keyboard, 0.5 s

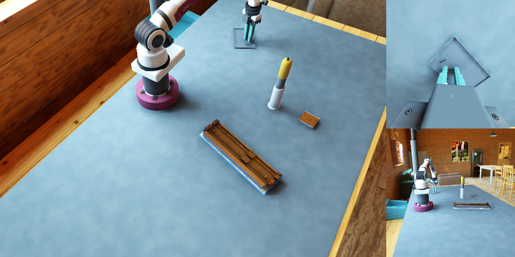R 257 926 1236, 0 100 0, -61 0 79, 16. Camera 946, 0 80 61, 100 0 0

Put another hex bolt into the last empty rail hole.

> f5 e1 z15
